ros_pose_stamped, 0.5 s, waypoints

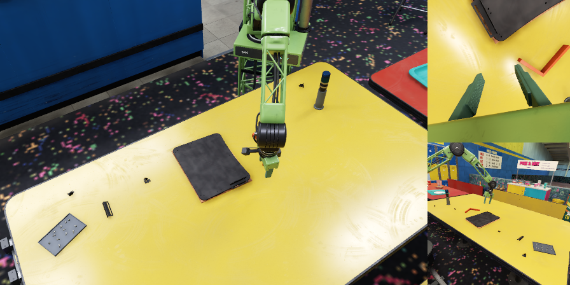R 909 207 861, -20 -6 -98, -84 -51 20, 62. Base. Camera 1804 327 1971, -64 -23 -73, -31 95 -3
pose: {position: {x: 0.9086, y: 0.2074, z: 0.8612}, orientation: {x: 0.865, y: -0.490, z: -0.074, w: 0.075}}
gripper: {position: 0.0624}
base: {forward: 0.0000, left: 0.0000, turn_left: 0.000}

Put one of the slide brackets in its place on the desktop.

pose: {position: {x: 0.9239, y: 0.1859, z: 0.8566}, orientation: {x: 0.763, y: -0.620, z: -0.056, w: 0.173}}
gripper: {position: 0.0864}
base: {forward: 0.0001, left: -0.0001, turn_left: 0.000}
